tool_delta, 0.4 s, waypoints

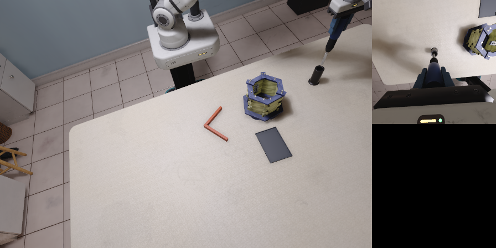R 464 639 741, 1 100 0, -97 1 -25, 35. Base. Camera 937, -15 85 51, 98 17 0

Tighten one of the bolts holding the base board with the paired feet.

R500500491500500500485 B500500500
